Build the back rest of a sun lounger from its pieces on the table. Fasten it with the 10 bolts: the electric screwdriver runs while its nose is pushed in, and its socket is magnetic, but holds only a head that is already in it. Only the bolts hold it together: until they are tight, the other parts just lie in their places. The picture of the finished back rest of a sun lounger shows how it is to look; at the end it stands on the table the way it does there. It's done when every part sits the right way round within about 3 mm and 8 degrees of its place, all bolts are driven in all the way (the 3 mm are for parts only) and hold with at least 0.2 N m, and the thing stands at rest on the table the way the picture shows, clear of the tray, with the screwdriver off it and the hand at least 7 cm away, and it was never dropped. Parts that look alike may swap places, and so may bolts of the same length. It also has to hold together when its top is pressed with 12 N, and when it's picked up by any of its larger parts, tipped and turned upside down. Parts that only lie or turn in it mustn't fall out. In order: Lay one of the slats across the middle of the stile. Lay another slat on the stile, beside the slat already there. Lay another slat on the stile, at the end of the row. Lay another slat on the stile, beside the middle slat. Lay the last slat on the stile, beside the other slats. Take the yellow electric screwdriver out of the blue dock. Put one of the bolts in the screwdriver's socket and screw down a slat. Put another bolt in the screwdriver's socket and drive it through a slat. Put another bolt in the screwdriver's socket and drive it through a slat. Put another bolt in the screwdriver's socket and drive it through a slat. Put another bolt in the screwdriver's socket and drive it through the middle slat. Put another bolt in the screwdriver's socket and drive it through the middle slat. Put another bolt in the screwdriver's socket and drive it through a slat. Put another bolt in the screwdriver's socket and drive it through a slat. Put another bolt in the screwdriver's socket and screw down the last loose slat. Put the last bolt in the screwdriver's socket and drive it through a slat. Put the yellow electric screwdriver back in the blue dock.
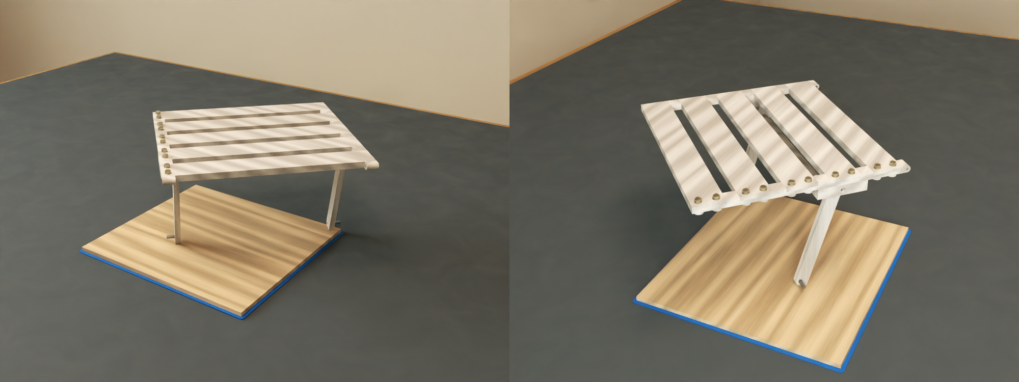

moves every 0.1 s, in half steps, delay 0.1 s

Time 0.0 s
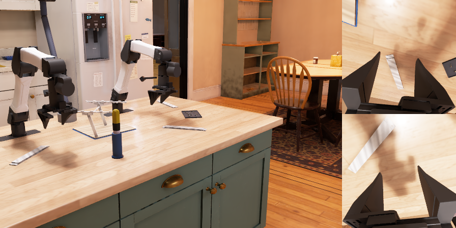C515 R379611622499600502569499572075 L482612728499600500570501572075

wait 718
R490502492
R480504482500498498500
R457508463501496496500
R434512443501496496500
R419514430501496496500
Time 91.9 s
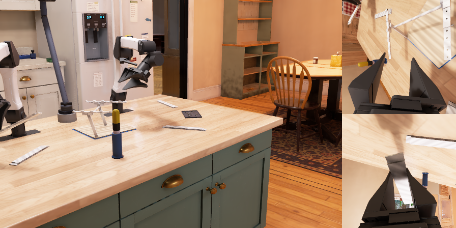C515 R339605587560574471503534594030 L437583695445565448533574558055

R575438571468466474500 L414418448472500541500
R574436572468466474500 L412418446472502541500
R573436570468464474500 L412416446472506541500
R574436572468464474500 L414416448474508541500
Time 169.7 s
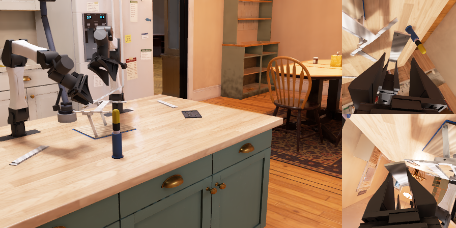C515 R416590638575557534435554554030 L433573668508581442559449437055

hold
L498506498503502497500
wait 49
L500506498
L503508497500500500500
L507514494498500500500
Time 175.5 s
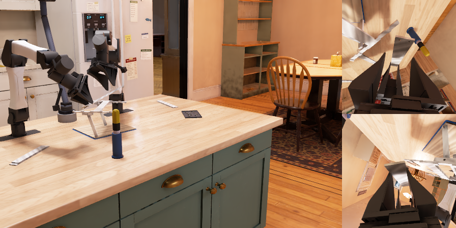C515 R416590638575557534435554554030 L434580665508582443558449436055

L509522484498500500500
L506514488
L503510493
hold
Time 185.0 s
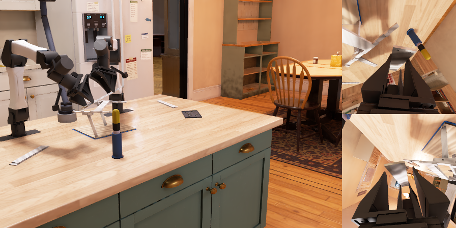C515 R416590638575557534435553554055 L435584663508581442558449437030

R440472481506510501500 L484488520497496507500
R424480474509522504500 L475486536497490515500
R417490469510532506500 L464486549495484524500
R407508470514542509500 L452492558492478530500
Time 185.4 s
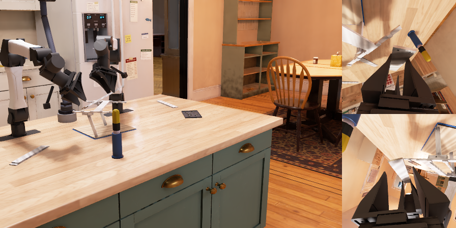C515 R407587634576558530438551560055 L433584666507582443562451438030

R399526471519546512500 L445502566492472537500
R395534472523548513500 L442510570492468539500
R396534474524550515500 L444516572493468541500
R399534478523550513500 L444524572495468540500
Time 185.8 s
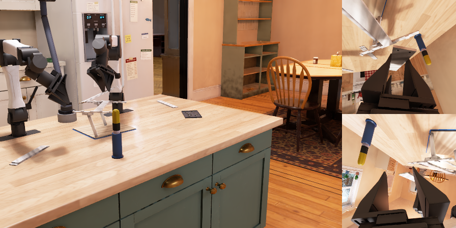C515 R391589629579560517453541578055 L425585676500581441579464450030

R399534480522550514497 L447530573495468540500
R399534480521550512500 L445534574497468540500
R399536480521550512500 L444538572496470538500
R400534482521550512500 L446542570496470538500
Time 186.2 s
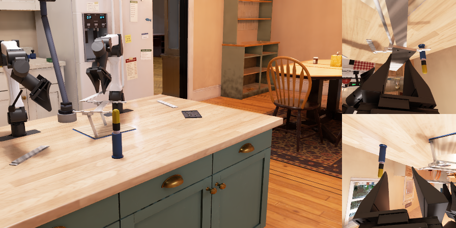C515 R375594624577564501475527593052 L417591689494579440593483468030

R400532482519550512500 L451544566498474535500
R400530482519550512500 L461538554498478527500
R397532480522552514500 L471528535499486521500
R398534482523552513500 L480514519
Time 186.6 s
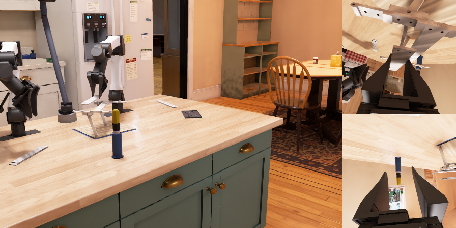C515 R356600619570570486506515599052 L408599701488578438599503486030

R398536486525552513500 L490504508497496507500
R401542487525552511500
R400544486523552511500 L494498499
R400538482519552510500
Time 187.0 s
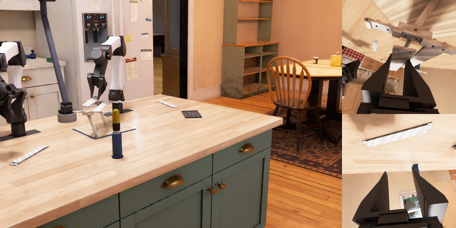C515 R339605616559577474534505594052 L407601703488577438599507489030

R400530473515550511500
R400532473515552511500
R399534478517552511500
R394530477517552511500
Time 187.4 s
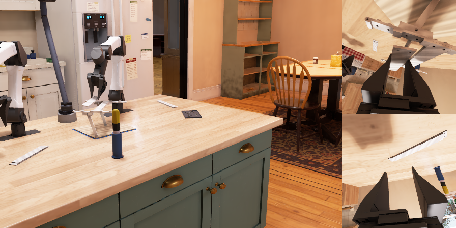C515 R324610612547582467557500582052 L407601703487577438599507488030

R390526478517552511500
R392524475515552511500
R394526477515552511500
R393528479515552511500
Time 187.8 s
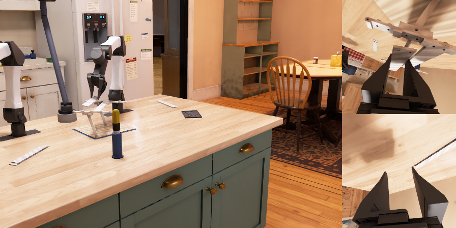C515 R307615609531588465579497561052 L407601703487577438599507488030

R394528483515552511500
R394530483515552511500
R396532482514552509500
R396534484514552509500
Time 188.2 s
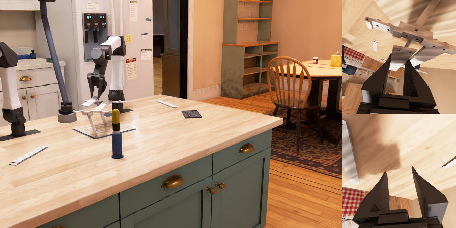C515 R289620607515593466594498535052 L407601703487577438599507488030

R396534486514552509500
R397534488514550509500
R403534489514546509500
R421530493512538508500
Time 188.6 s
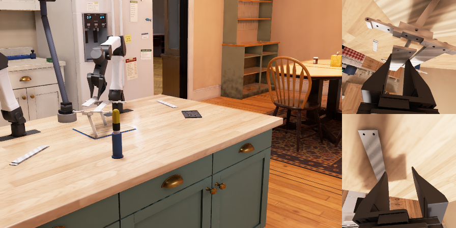C515 R271626604500596473600501503052 L407601703487577438599507488030

R442524497508528506500
R465514498
R479508497500510502500
R487504497500506502500
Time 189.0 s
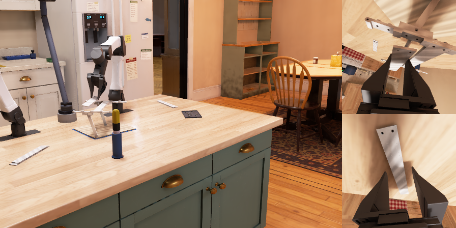C515 R263630604493597478599504489052 L407601703487577438599507488030

hold
R491502496
hold
hold
hold
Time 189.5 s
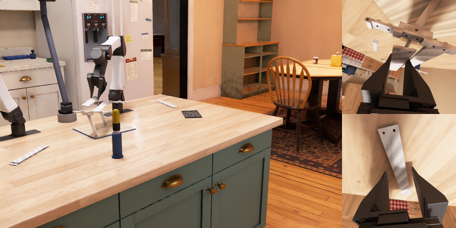C515 R262630604493597478599505487052 L407601703487577438599507488030

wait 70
L502504498
L507512494498500498500
L507518494498500498500
L505520493
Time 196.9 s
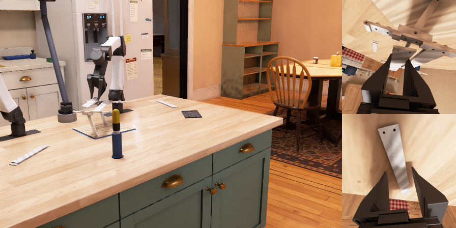C515 R262630604493597478599505487052 L407602703488577438599506488030

L505520497
L506518501
L505514505500498500500
L504510509502500500500
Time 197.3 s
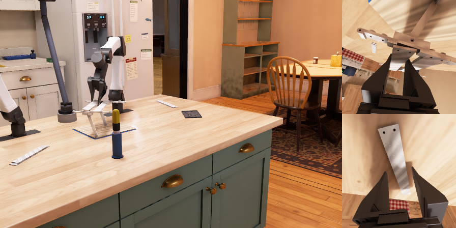C515 R262630604493597478599505487052 L408605703488577438599506489030

L504512518506500499500
L505516523508500498500
L504520526512500497500
L504522526516500498500
L507526529520500498500
L506528534524500497500
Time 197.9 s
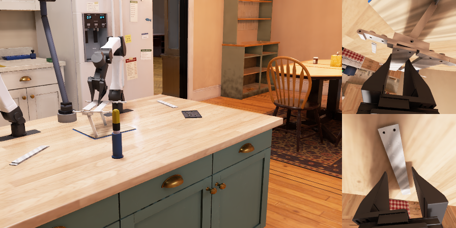C515 R262630604493597478599505487052 L408605703488577438599506489030

L508530535524500497500
L510530535524498497500
L515528529521496495500
L522526524517494492500
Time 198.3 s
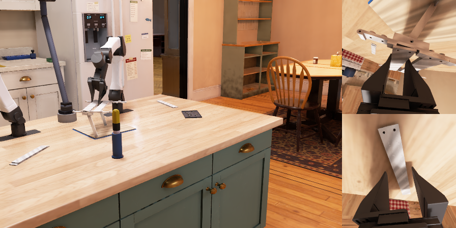C515 R262630604493597478599505487052 L408606703489579439599506489030

L531526518514492491500
L540526514512490489500
L540524512511490487500
L540524512511490485500
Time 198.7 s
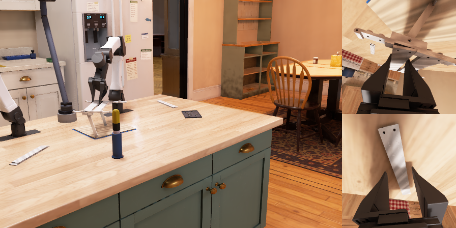C515 R262630604493597478599505487052 L409606703490579439599505490030

L538522514510490481500
L534520515511492477500
L535520517512492471500
L535520519513492466500
L535520521513492466500
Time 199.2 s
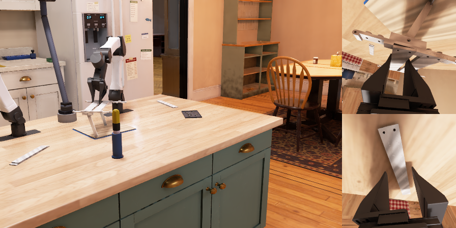C515 R262630604493597478599505487052 L409606703495579439599499490030

L533522521513492468500
L526526523513496477500
L516530527515498486500
L510532528519498492500
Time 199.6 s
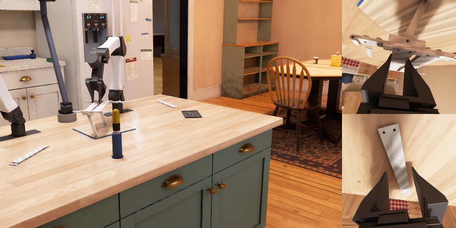C515 R262630604493597478599505487052 L409606703500579439599492489030

L510534528520498496500
L510534528
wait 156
R498508498 L510532526518498496500
R505522497502500500500 L509528523514498497500
R508536498504498499500 L508522517511498495500
R510542498 L508514508505498497500
